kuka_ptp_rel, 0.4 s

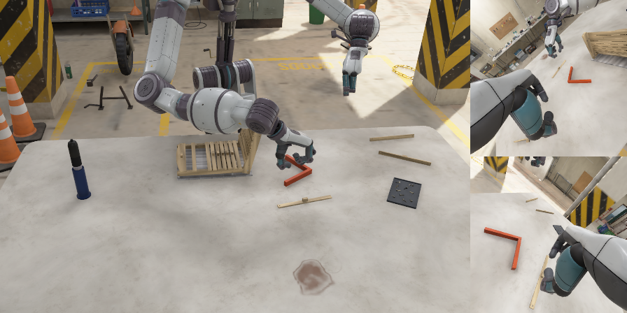R joints 46 30 -39 86 75 -72 -52, 687 -94 126, 3 6 -100, 16 99 6, 15, tips 24 33 133, 26 83 135, 8 54 93. L joints 13 55 -11 131 58 -71 2, 482 253 235, 0 0 -100, -77 64 0, 15, tips 24 -33 133, 26 -82 135, 9 -55 93. Torso joints 561. Base. Camera 1711 -815 966, -75 37 -54, 44 90 0

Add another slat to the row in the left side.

R: PTP_REL {A1 1.26, A2 -6.09, A3 -1.31, A4 -12.77, A5 -2.22, A6 4.47, A7 -3.16}
R: GRIP(15.1)
